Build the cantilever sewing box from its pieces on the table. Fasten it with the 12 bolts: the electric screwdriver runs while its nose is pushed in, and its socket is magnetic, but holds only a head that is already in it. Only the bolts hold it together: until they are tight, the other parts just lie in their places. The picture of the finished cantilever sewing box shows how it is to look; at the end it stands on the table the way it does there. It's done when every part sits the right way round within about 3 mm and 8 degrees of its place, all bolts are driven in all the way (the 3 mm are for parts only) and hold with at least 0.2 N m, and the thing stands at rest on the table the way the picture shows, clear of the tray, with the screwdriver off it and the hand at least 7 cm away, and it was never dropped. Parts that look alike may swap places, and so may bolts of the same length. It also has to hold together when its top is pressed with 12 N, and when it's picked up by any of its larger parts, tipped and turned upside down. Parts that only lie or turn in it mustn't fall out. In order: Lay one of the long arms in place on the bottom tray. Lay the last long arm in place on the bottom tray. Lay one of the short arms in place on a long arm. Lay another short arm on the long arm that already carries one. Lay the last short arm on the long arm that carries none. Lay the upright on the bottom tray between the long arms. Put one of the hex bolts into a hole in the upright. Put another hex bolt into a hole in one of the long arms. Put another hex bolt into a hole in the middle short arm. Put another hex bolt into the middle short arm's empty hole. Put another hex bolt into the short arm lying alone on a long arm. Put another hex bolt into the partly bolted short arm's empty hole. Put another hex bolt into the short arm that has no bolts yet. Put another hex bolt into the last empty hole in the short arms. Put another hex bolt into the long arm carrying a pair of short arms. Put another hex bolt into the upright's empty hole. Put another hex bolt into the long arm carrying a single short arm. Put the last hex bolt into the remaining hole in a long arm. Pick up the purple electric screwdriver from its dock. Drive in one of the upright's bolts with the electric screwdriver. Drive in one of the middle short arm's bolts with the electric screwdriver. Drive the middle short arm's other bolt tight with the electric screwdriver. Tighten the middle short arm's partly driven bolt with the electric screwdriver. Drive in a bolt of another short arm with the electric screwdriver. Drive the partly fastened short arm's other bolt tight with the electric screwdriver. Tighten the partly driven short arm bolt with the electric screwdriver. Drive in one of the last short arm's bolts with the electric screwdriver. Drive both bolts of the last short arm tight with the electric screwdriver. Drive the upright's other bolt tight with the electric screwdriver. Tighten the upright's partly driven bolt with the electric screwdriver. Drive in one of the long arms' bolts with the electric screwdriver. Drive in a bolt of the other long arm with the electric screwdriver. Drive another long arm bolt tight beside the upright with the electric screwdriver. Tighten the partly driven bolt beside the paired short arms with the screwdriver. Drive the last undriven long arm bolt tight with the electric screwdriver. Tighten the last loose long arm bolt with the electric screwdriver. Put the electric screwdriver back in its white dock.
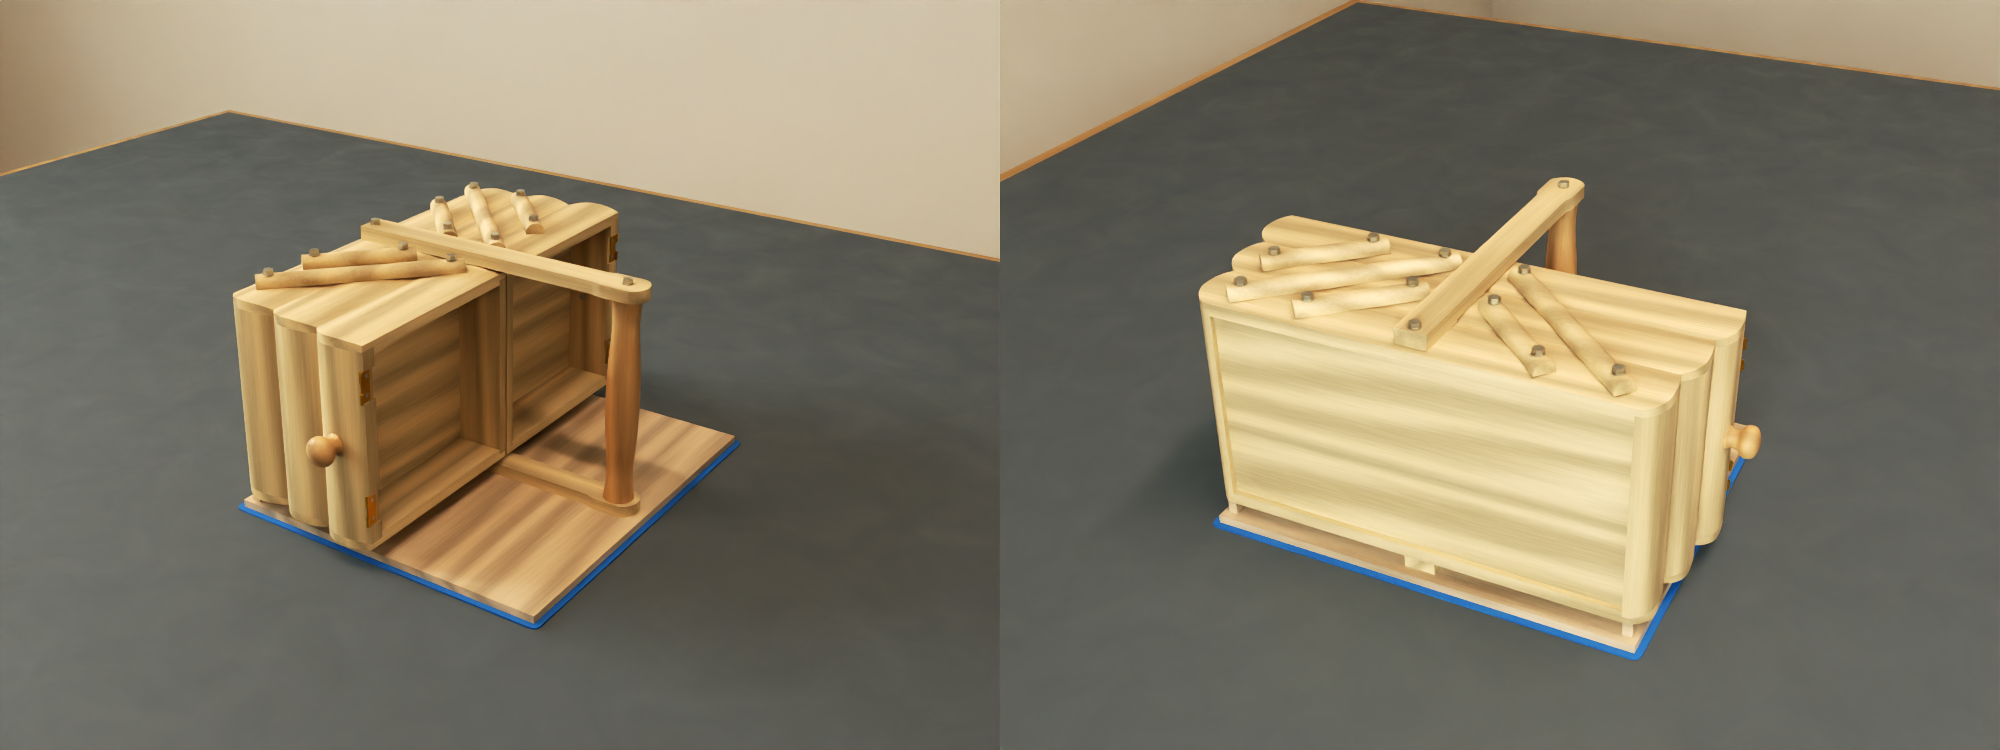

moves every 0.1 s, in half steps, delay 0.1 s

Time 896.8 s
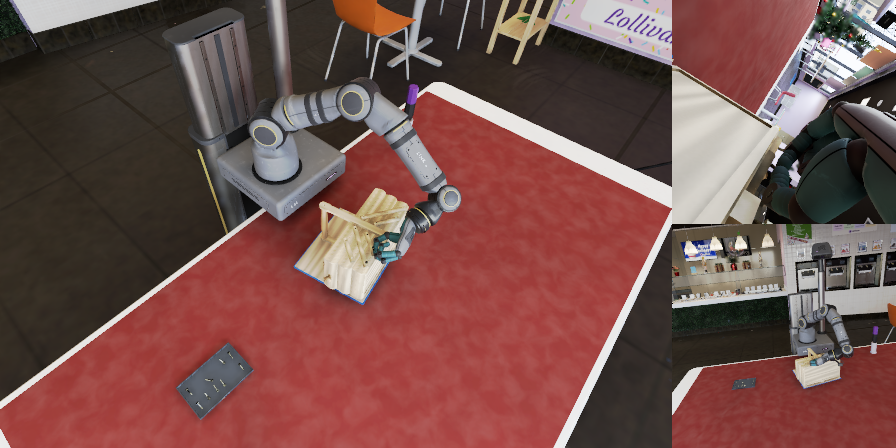C552 R529696385406534503496500400000t515534590i516545590m505536558e520636450

hold
hold
hold
hold
hold
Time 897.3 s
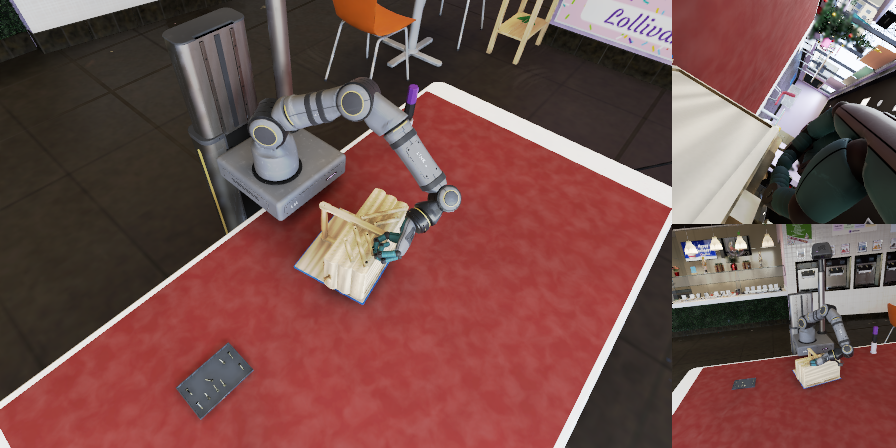C552 R529696385406534503496500400000t515534590i516545590m505536558e520636450

hold
R500498498
R500496498
hold
hold
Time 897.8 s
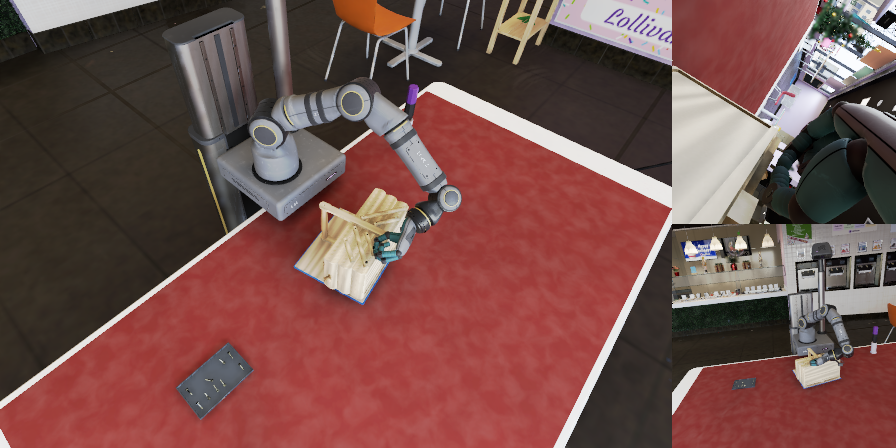C552 R530696385406534503496500400000t515534590i516545590m505536558e520636450

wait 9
R500500500
R500500502
hold
R498500500
hold
hold
hold
hold
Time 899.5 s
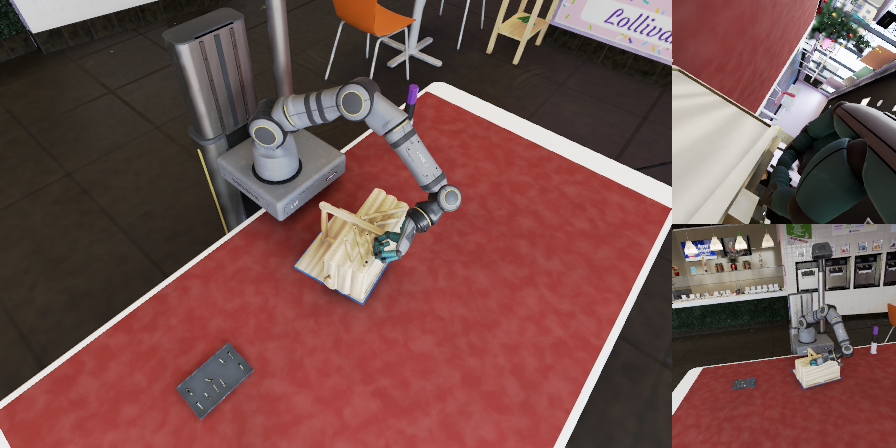C552 R530696385406534503496500400000t515534590i516545590m505536558e520636450

hold
R500502500
R500504500
hold
hold
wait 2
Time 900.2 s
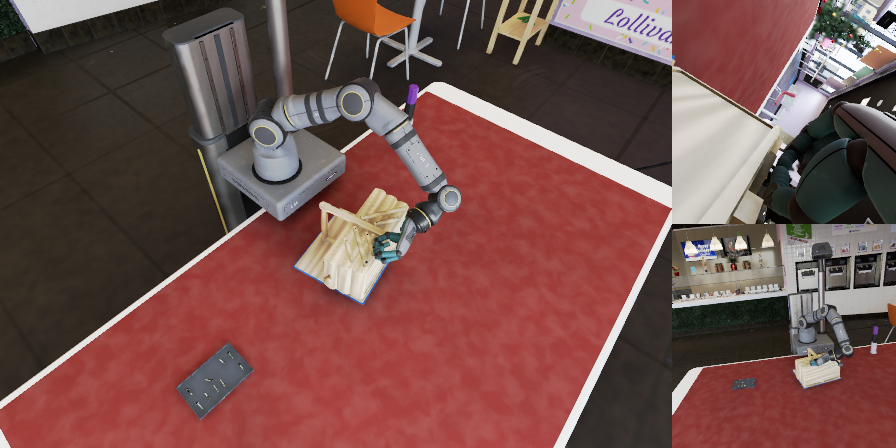C552 R530696385406534503496500400000t515534590i516545590m505536558e520637450

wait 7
R498500500
hold
hold
R498500500
hold
hold
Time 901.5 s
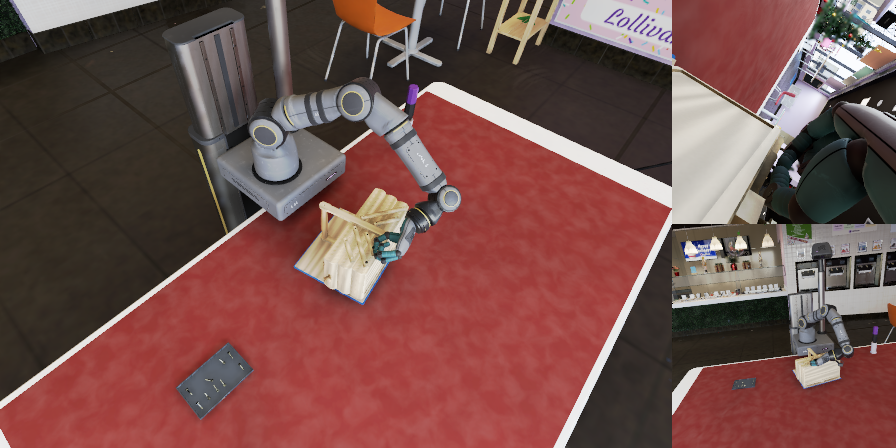C552 R529697385406534503496500400000t515534590i516545590m505536558e520637450

hold
hold
hold
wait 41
Rt500499500i500501501m500500501
Rt500496500i500504501m500500502
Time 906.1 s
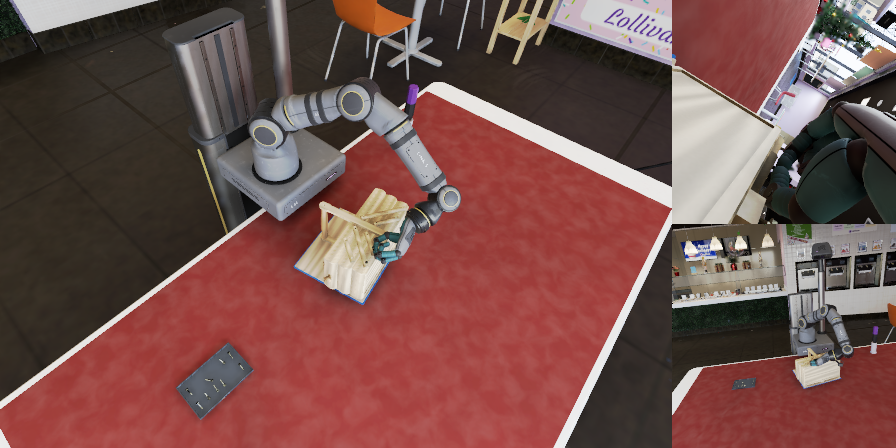C552 R529697385406534503496500400000t515534590i516545590m505536558e520637450

Rt500494501i499505501m500500504
Rm500500503
Rm500500502
Rt500499500
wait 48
R502498499
R513492497
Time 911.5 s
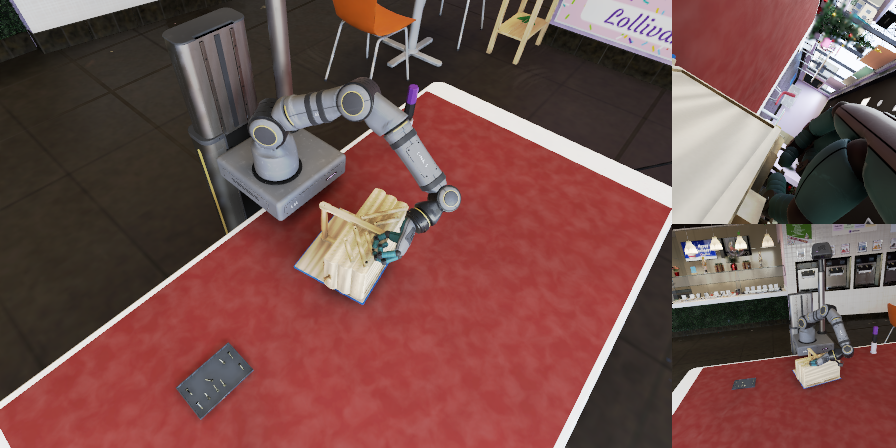C552 R529697385406534503496500400002t515528591i515550592m505536562e520637450

R521480497500502498500
R524458495
R512442491502500492500
R481446477503500468500
R445460464505500444500
